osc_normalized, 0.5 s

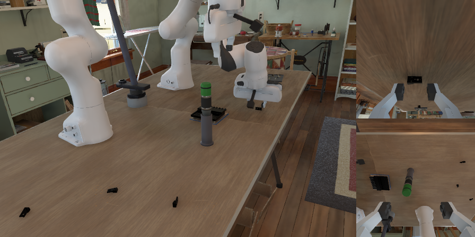R 567 -271 1103, 0 0 -100, 0 -100 0, 80. L 572 129 794, 0 30 -95, -100 0 0, 36. Camera 875 -1063 1251, -47 79 -39, 87 49 -6

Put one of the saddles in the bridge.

[0.000, 0.000, 0.000, 0.000, 0.000, 0.000, -1.00, 0.006, 0.012, -0.034, 0.000, 0.000, -0.014, 0.09]
